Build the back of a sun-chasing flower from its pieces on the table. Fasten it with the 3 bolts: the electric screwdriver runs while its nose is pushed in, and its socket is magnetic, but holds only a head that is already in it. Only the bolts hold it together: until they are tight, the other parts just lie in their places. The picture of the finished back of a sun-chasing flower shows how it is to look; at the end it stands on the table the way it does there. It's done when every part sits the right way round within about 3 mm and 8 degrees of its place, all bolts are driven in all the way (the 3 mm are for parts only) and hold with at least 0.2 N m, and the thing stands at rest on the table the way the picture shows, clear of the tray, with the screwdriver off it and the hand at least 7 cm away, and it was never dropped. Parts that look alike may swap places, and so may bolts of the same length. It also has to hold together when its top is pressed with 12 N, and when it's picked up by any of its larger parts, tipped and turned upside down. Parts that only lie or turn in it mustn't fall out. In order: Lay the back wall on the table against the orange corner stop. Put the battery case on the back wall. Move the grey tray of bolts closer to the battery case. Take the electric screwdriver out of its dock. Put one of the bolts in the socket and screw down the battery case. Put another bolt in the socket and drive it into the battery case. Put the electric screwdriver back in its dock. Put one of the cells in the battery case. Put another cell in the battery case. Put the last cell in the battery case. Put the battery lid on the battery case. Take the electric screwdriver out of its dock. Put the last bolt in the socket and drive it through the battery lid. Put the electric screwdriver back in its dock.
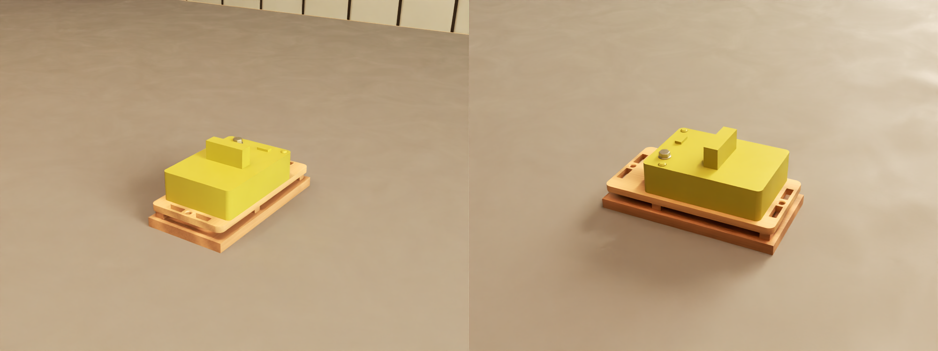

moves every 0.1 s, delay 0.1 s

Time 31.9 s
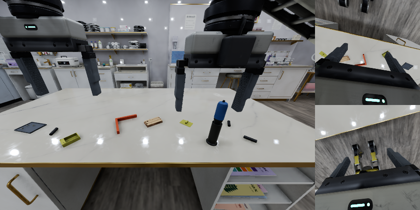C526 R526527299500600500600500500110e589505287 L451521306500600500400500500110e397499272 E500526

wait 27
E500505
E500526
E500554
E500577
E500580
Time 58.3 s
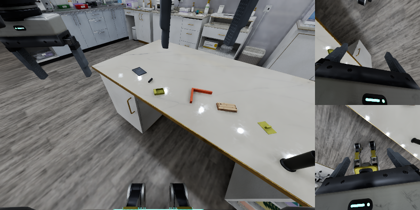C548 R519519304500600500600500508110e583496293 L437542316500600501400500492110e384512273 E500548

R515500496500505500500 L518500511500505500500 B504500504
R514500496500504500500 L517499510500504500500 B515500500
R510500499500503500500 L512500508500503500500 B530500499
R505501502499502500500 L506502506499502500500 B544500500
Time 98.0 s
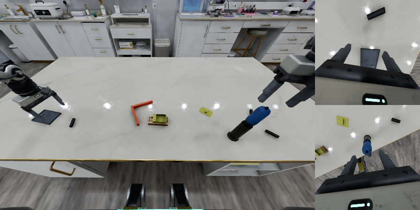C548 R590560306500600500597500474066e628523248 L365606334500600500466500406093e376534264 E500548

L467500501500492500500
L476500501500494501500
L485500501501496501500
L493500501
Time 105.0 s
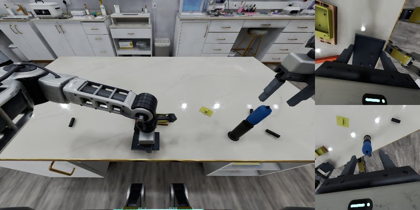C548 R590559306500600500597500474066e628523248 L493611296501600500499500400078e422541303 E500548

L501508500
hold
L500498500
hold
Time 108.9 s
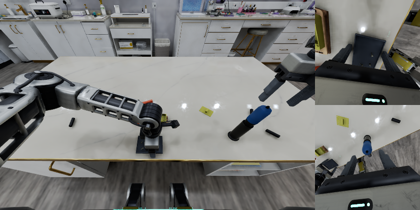C548 R590559306500600500597500474066e628523248 L495618296500600501499501400089e425546304 E500548

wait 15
L500497500
R500500501 L500493500
L500484500
L500477500
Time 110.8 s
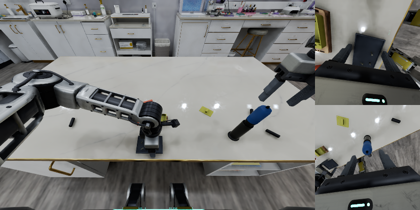C548 R590559307500600500597500474066e628523248 L495616296500600500499500400089e425545304 E500548

L498473500500497500500
L495472500500492500500
L492480499499488500500
L491491498499486500460
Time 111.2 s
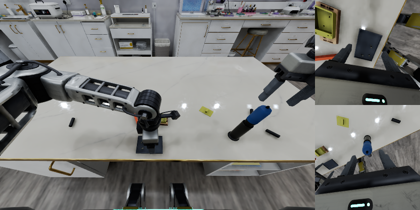C548 R590559307500600500597500474066e628523248 L494605296501600501507501400089e423540304 E500548

L490500498500484500460
L490503498500484500460
L491503499500488501460
L494502499500492501462
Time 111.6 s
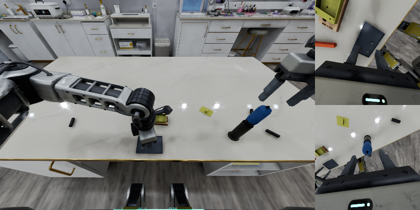C548 R590559307500600500597500474066e628523248 L489604296501600500529500404031e418540302 E500548

L497501499500495500500
hold
hold
hold
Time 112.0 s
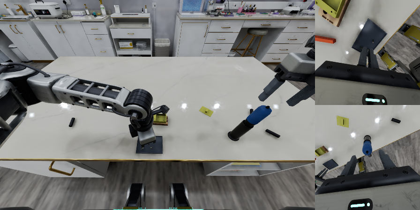C548 R590559307500600500597500474066e628523248 L488605295500600500535500406007e417540302 E500548

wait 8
R500501500
R499505499
R499512499
R499520500
R499526500
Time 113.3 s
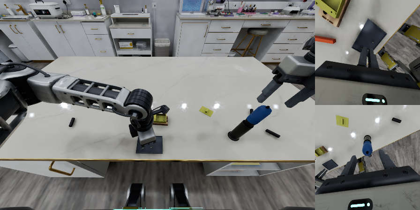C548 R590561306500600500597500474066e628524248 L488605295500600500534500406007e417540302 E500548

R500530500
R501531499
R500528499
R499523500
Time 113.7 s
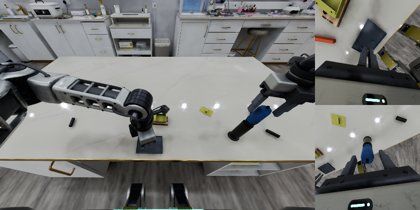C548 R590574306500600500597500474066e629526246 L488605295500600500534500406007e417540302 E500548

R499516500
R500509500
hold
R500501500
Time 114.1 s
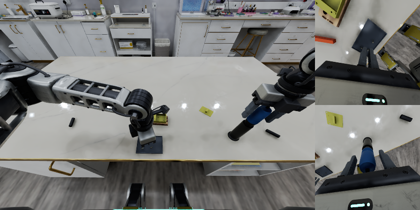C548 R589581306500600500597500474066e629528246 L488605295500600500535500406007e417540302 E500548

R500500500500499499460
R500500500500500499460
R500500501500500500460
R500500500500500500490
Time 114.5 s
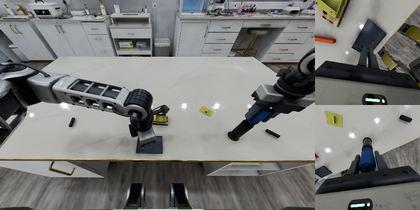C548 R589581306501600500597499474038e629528246 L488605295500600500535500406007e417540302 E500548

R500500500500500500490
R500500500500500500490
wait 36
R500495500 L500501500500504500500
R500489500 L500501501500508500500
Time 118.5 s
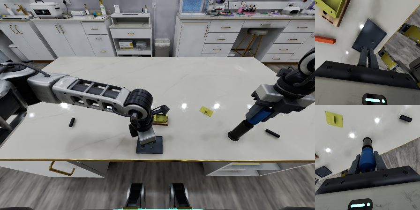C548 R589581306501600500597500474038e629528246 L488605295500600500535500406007e417540302 E500548

R500477500 L499502501500512500500
R500466500 L498502501500515500500
R500459500 L498502502500517500500
R500456501 L498502502500518500500
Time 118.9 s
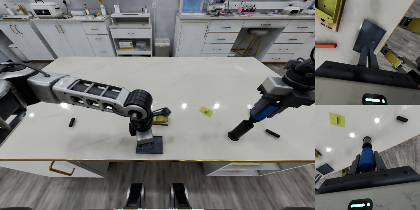C548 R590573306500600500597500474038e629526246 L488605296500600500518500402007e417540302 E500548

R500455501 L498503501500518500500
R498456501e497485509 L498503501500518500500
R489464504500504500500 L498502502500518500500
R477473508500509500500 L498502502500518500500
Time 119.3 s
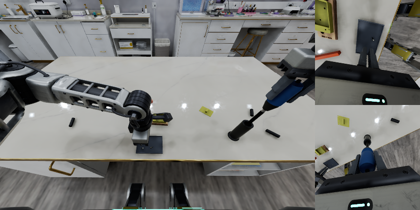C548 R589554306500600500597500474038e627522250 L487607296500600500491500400007e416539302 E500548

R464486512500514500500 L499503502500518500500
R455496514500517500500e484479530 L499503502500518500500
R451501514500518500500 L499502501500518500500
R451500514501518500500 L498502501500518500500
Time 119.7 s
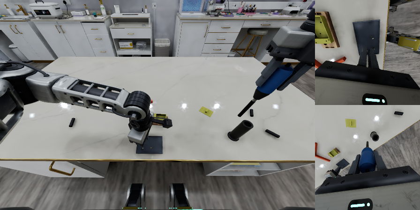C548 R575547311501600500590499457038e622514261 L487608297500600500465500406007e416539302 E500548

R451500514501518501500 L499502501500518500500e500494500
R450501514500518501500 L499502502500518500500
R451502515500518500500 L499502502500519500500
R453503515500518500500 L498503501500519500500
